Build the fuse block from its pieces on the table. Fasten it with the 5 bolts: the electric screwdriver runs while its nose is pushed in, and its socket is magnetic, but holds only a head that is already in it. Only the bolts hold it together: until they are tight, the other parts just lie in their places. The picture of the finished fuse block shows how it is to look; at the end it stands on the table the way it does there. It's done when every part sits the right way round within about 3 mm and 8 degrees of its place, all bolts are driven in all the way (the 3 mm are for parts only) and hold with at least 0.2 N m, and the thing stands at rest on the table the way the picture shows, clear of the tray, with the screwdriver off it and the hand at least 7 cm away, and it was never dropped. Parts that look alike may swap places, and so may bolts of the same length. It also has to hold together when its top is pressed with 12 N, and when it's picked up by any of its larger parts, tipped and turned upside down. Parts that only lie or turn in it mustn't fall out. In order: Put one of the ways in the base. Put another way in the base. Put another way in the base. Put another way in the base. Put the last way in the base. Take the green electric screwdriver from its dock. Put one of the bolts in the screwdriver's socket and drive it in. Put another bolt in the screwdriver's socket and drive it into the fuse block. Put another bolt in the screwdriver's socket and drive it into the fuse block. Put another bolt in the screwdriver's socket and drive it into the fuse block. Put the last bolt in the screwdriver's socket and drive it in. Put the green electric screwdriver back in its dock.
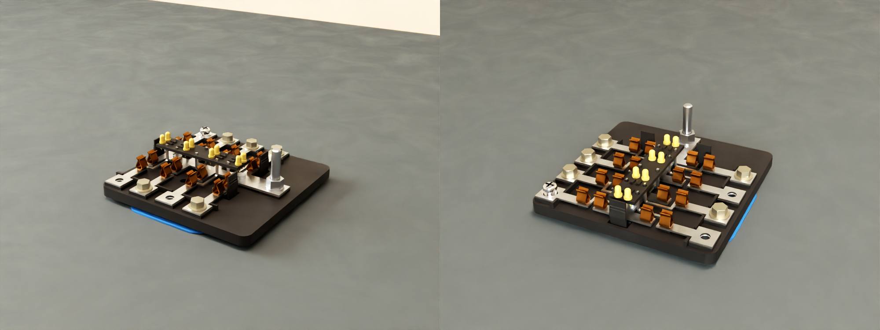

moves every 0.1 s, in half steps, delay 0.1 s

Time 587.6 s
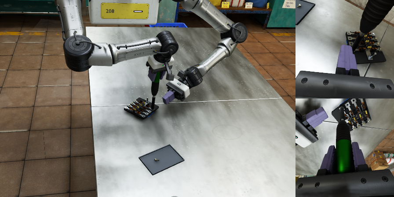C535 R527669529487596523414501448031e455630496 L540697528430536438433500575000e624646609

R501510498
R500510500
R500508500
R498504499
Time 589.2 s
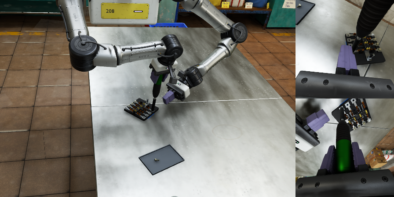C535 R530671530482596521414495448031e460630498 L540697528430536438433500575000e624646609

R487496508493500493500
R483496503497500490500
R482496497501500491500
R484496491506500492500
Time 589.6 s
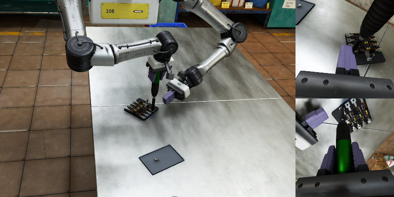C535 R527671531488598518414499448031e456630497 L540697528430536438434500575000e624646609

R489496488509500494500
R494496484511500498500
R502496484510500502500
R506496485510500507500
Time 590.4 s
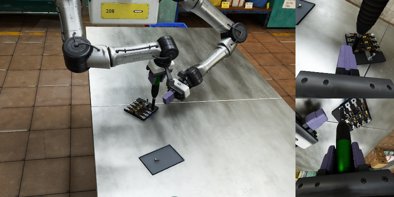C535 R528670526485595529415503448031e454631496 L540697528430536438433500575000e624646609

R511496512490500508500
R507498515489500502500
R498498516488500499500
R492498514491500496500
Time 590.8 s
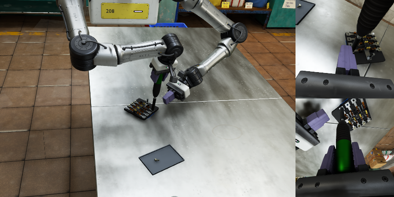C535 R530671530482596521415495448031e460629497 L540697528430536438433500575000e624646609

R486496510493500493500
R484498506498500489500
R484498498502500490500
R486496492506500492500
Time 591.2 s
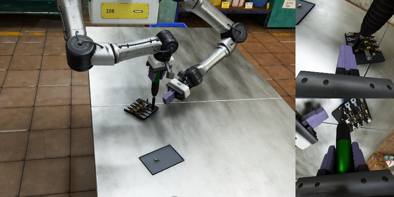C535 R527670531488598518414499448031e457630497 L540697528430536438434500575000e624646609

R498494489509500501500
R509494487509500509500
R513496492506500509500
hold
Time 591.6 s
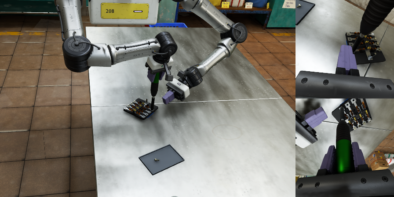C535 R527670529486596524414500448031e455630496 L540697527430536438433500575000e624646609

hold
hold
hold
hold
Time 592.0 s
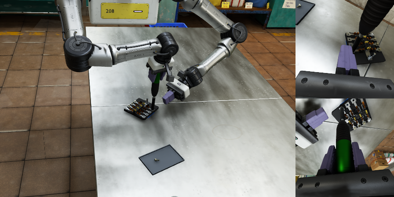C535 R527670529487596524414501448031e455630496 L540697528430536438433500575000e624646609

Re502574536
hold
hold
hold
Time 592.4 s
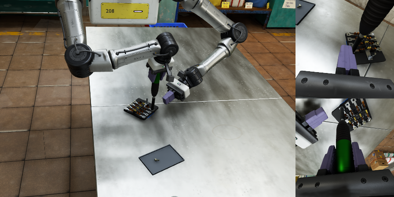C535 R527670529486596524414500448031e455639501 L540697528430536438433500575000e625646609

hold
hold
hold
hold
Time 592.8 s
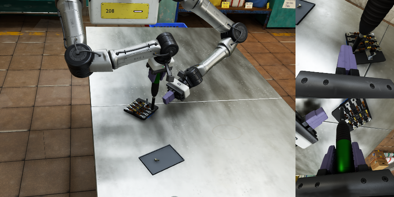C535 R527670529486596524414500448031e455639501 L540697528430536438433500575000e625646609

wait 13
R501496498
R501492498
R500490500498498499500
R500490500
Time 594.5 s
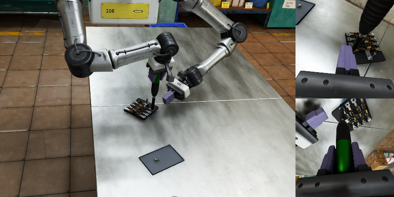C535 R527669529486596524414501448031e456639501 L540697528430536438433500575000e625646609

R498492499
hold
hold
hold
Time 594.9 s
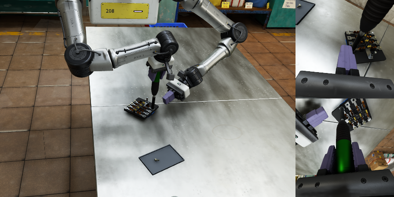C535 R527668529487596523415501448031e455639500 L540697528430536438433500575000e625646609

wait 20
R501498498
R503506500500502503500
R502512501
R502512501
R500508500
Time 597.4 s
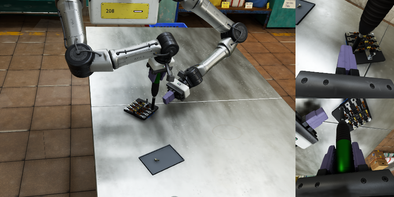C535 R528670529486596523414500448031e456639501 L540697528430536438433500575000e624646609

R498506499
R497504498501500498500
R492500497501500496500
R489500495503500492500
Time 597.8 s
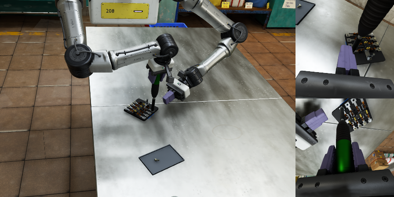C535 R527671529487596524414501448031e455640501 L540697527430536438433500575000e624646609

R491498489509500494500
R497498483513500499500
R509498487509500509500
R518496495504500515500
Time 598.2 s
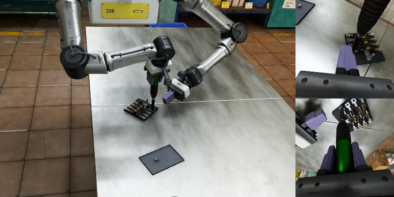C535 R526671526490595529415507449031e451641501 L540697527430536438433500575000e624646609

R520496502498500516500
R518496510492500514500
R511498515489500509500
R505498521485500504500
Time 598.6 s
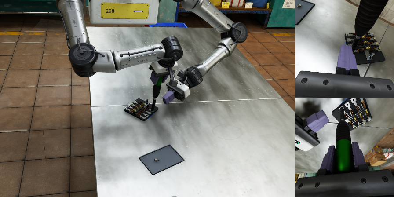C535 R530671528480595525414496448031e460639502 L540697528430536438433500575000e624646609

R496498519486500500500
R490496518487498494500
R485496511491498489500
R479496505495500487500
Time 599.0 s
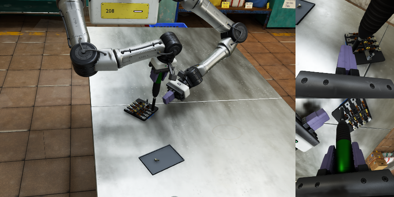C535 R529671531483597517415495448031e460639502 L540697528430536438433500575000e624646609

R479496495502500487500
R481496489508500489500
R488496482513500492500
R495496479514500498500
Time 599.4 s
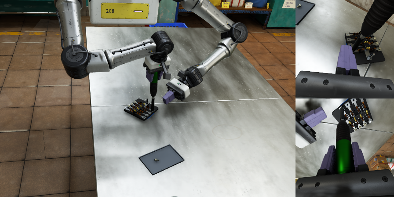C535 R525671530493598520414504448031e452641501 L540697527430536438433500575000e625646609

R504496481515498503500
R510496482513498509500
R516496487508500513500
R521496495504500515500
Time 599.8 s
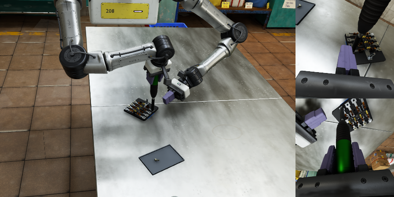C535 R526670526490595530415507448031e451641500 L540697527430536438433500575000e625646609

R521496505497500515500
R519496511492500514500
R513496516487500508500
R505498521485500504500
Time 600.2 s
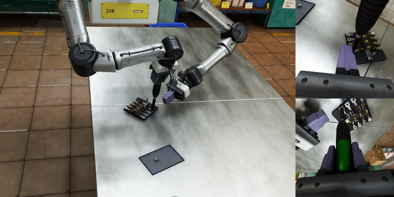C535 R530670527480594527414496449031e459638501 L540697528430536438433500575000e624646609

R495498521485498497500
R489498519487498494500
R483498510492500490500
R479498505498500486500
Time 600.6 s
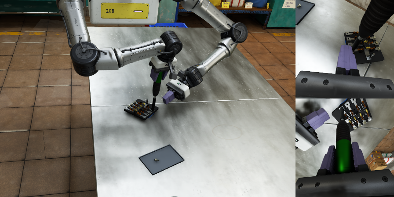C535 R529670532484597516415495448031e459638501 L540697528430536438433500575000e624646609

R477498494503500485500
R485496490507500490500
R502494484510500502500
R515494486511500512500
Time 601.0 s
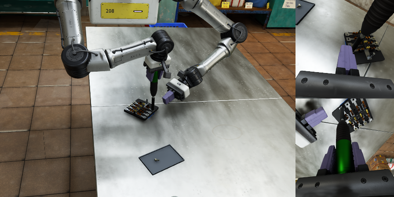C535 R526670530491597520414503448031e453640500 L540697528430536438433500575000e625646609

R514494490
R507498497502500504500
R500498500
hold
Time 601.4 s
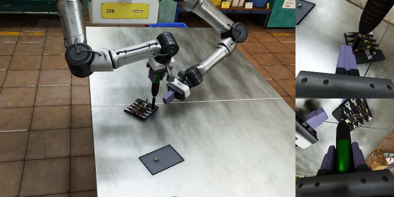C535 R528670529486596523414500448031e456639501 L540697528430536438433500575000e624646609

hold
hold
Re505552531
Le500504500
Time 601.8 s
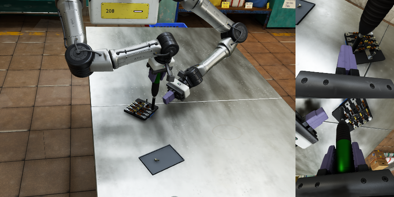C535 R528670528486596523414500448031e456642503 L540697527430536438434500575000e624646610

hold
hold
hold
hold
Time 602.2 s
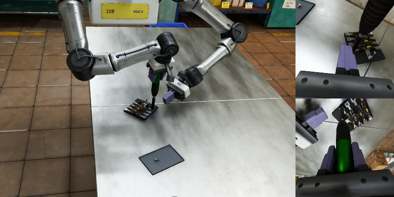C535 R528670529486596524414500448031e456646505 L540697527430536438433500575000e625646609

hold
hold
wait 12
R498496499
R498494499
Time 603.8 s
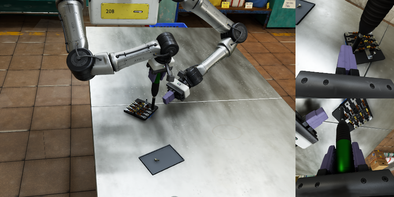C535 R528670529486596523414500448031e456646505 L540697528430536438433500575000e624646609

R498490499498500499500
R498490499
R501490498
hold
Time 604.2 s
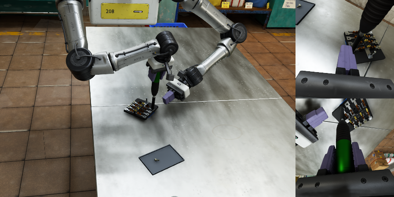C535 R527669529487597523414501448031e456645504 L540697528430536438433500575000e624646610

hold
hold
hold
Le508490486
hold
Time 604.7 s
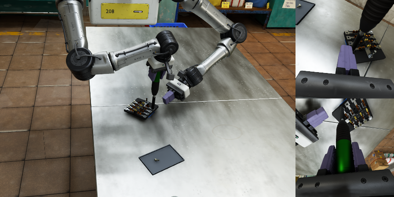C535 R527668529487596523414501448031e456645504 L540697528430536438434500575000e624646609

hold
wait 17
R500500500
R500506500502500501500
R498512499
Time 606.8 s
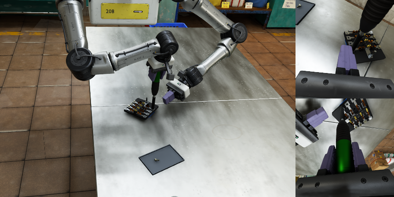C535 R527669529487596523414501448031e456645504 L540697527430536438433500575000e624646609

R498512499
R500510500
R500506500
R500504500
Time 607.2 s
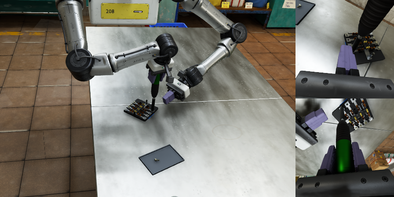C535 R527671529487596523414501448031e456646505 L540697527430536438433500575000e624646610

hold
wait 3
Re500510507 Le508490486
hold
hold
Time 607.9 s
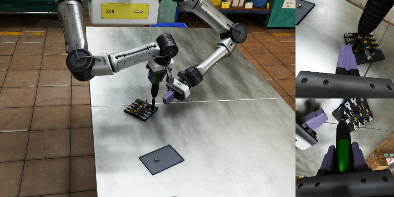C535 R527671529487596523414501448031e456647506 L540697528430536438434500575000e624646609

hold
hold
L500500500
hold
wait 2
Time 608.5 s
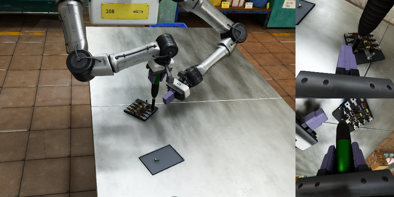C535 R527671529487596523414501448031e456647506 L540697527430536438433500575000e624646609

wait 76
L489498502499500502500
L482498505499498502500e463546550
L481500513502492501500e432572594
L478504524503482500500
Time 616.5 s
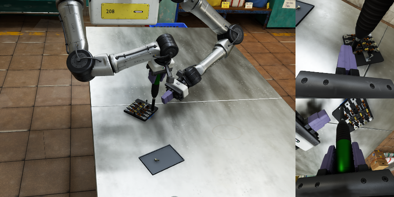C535 R528671529486596524414501448031e456647506 L538696528431535437433500574000e621650613

L477504526500476500500
L479504519500476500500
L484502513500480500500
L485500511500482500500
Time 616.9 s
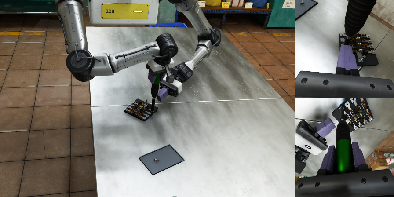C535 R527671529487596523414501448031e456647506 L534697532441536428423499563000e602665635

L484500513500482500500
L482500515500480500500
L481502513500482500500
L482502512500482500500
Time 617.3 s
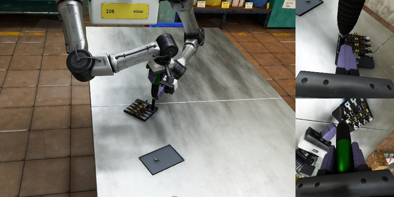C535 R527671529487596523414501448031e456647506 L531697535451536421415500553000e584670646

L485500511500482500500
L485500514500482500500e402504541
L485500514500482500500
L484500513500482500500
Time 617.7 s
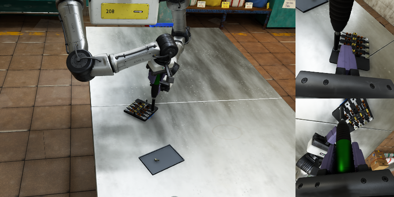C535 R527671529487596523414501448031e456647506 L527697538461536415409499542000e566672655

L484500513500482500500e400490530
L484500513500482500500
L482500515500482500500
L482500515500482500500e407476520
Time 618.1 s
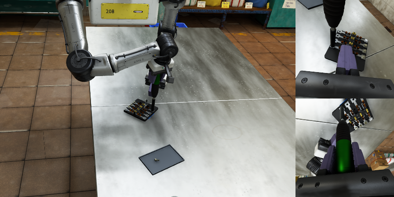C535 R527671529487596523414501448031e456647506 L524697540472536411405499530000e546671661

L482502515500482500500
L479504512500480500500
L478504514500482500500e414468511
L478502514500482500500
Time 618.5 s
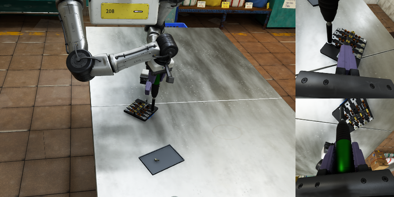C535 R527671529487596523414501448031e456647506 L520698543484536408401500517000e528665665

L482502512500486500500
L489500505500492500500
hold
hold
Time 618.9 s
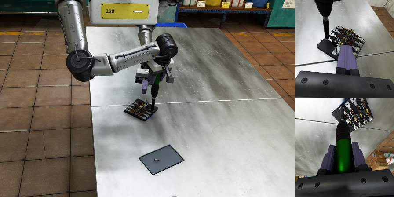C535 R527671529487596523414501448031e456647506 L517698545492536407400500509000e515660666

hold
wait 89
L500502497
L499502494498502499500
L498504486496506499500
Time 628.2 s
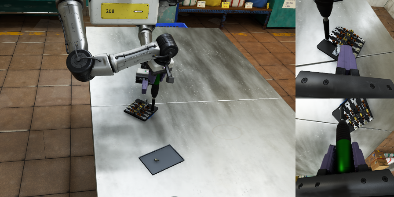C535 R527671529487596523414501448031e456647506 L517698544492536407400500509000e516660666

L496506478492512501500
L496508468489516502500
L495510462489518502500
L492510463492514501500
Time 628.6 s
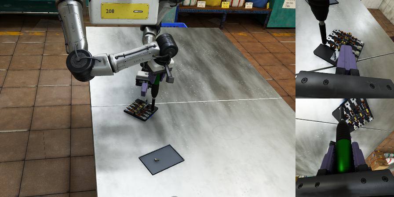C535 R527671529487596523414501448031e456647506 L517699539483530406402500517000e529669661

L491510467494510501500
L493508475
L495504482
L497504490
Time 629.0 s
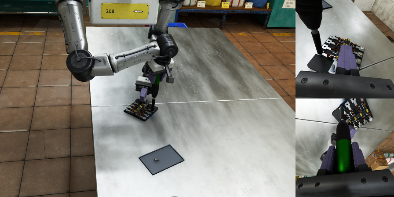C535 R527671529487596524414501448031e456647506 L515701533477527406403500523000e533674656

L498508496
L500510500
L499510502
L499510502
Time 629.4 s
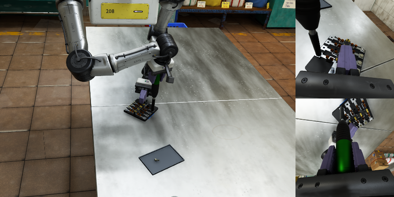C535 R527671529487596523414501448031e456647506 L515702532478527406403500523000e533674655

hold
hold
hold
hold
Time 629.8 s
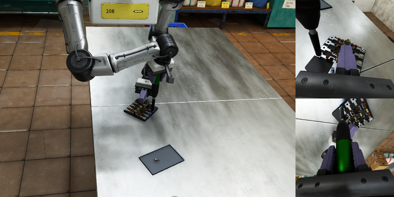C535 R527671529487596524414501448031e456647506 L515702532478526406403500523000e534674655

Le471496499
hold
hold
hold
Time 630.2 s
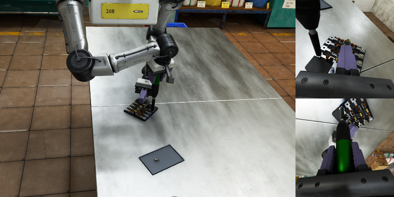C535 R527671529487596523414501448031e456647506 L515702532478526406403500523000e531674655

hold
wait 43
R497500500
R497494500
R498488499
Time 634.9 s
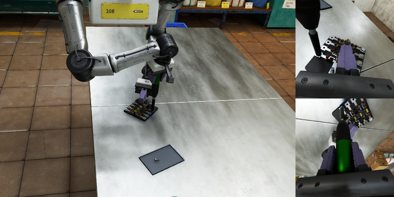C535 R527671529487596523414501448031e456647506 L515702532478526406403500523000e530674655

R500484500
R500486500
hold
hold
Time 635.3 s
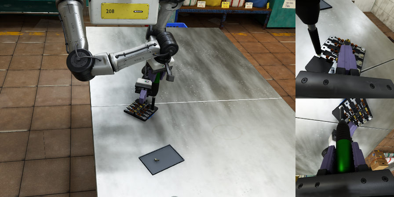C535 R527669529486596523414500448031e456646505 L515702532478526406403500523000e530674655

hold
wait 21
R500490500 L500504500
R500474500 L500494500
R501462498 L502482511
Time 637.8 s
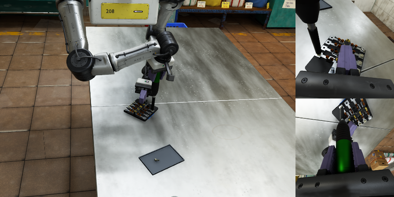C535 R527668529486596524414500448031e457646505 L515702532478526406403500523000e529673655

R503458500 L506472526
R502464501 L510474541
R502472501 L512482550
R500482500 L510490541
